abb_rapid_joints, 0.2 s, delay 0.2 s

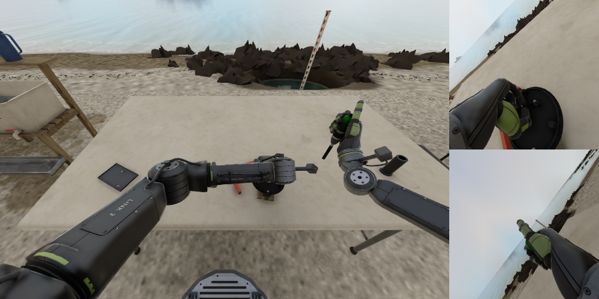R joints 27 72 -47 114 124 48 28, 552 -345 302, 81 54 20, 51 -84 22, 0, tips 68 94 80, 22 47 83, 6 36 71, -12 35 71, -28 43 74. L joints 67 -12 -89 73 26 -88 89, 485 -168 58, 6 0 -100, -100 -5 -6, 1, tips 18 -35 107, 19 -56 109, 7 -44 64, -10 -42 58, -22 -41 52. Torso joints 380. Base. Head 0 45. Camera 104 -4 591, 71 0 -71, 0 -100 0
T_ROB_R: MoveAbsJ [26.9,72.4,-46.8,113.6,123.6,48.3,28.4], vmax, fine, tool0;
T_ROB_R: g_MoveTo 0.0;
T_ROB_R: Set_thumb [68.3,94.1,79.5];
T_ROB_R: Set_index [21.8,47.3,82.9];
T_ROB_R: Set_middle [5.6,36.1,71.4];
T_ROB_R: Set_ring [-11.6,35.0,70.7];
T_ROB_R: Set_little [-28.0,43.2,73.9];
T_ROB_L: MoveAbsJ [67.0,-12.0,-88.8,73.1,25.8,-87.9,89.3], vmax, fine, tool0;
T_ROB_L: g_MoveTo 0.6;
T_ROB_L: Set_thumb [18.0,-34.6,106.7];
T_ROB_L: Set_index [18.6,-56.2,108.6];
T_ROB_L: Set_middle [6.7,-44.3,64.4];
T_ROB_L: Set_ring [-10.2,-42.5,57.5];
T_ROB_L: Set_little [-21.6,-40.9,52.2];
Set_torso [380.0];
Set_base [0.0,0.0,0.0];
Set_head [0.0,45.0];

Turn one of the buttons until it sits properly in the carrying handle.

T_ROB_R: MoveAbsJ [26.9,72.6,-46.8,113.7,124.0,48.1,28.1], vmax, fine, tool0;
T_ROB_R: Set_thumb [63.8,95.9,79.8];
T_ROB_R: Set_index [21.8,46.6,80.9];
T_ROB_R: Set_middle [5.5,38.3,69.6];
T_ROB_R: Set_ring [-11.8,36.4,67.7];
T_ROB_R: Set_little [-27.9,43.1,72.4];
T_ROB_L: MoveAbsJ [67.0,-12.0,-88.8,72.9,25.8,-87.7,89.1], vmax, fine, tool0;
T_ROB_L: g_MoveTo 0.0;
T_ROB_L: Set_thumb [18.6,-38.7,104.7];
T_ROB_L: Set_index [19.4,-51.6,106.1];
T_ROB_L: Set_middle [6.6,-44.3,64.8];
T_ROB_L: Set_ring [-10.3,-42.7,57.4];
T_ROB_L: Set_little [-21.0,-40.4,52.6];
Set_base [0.0,-0.1,0.0];
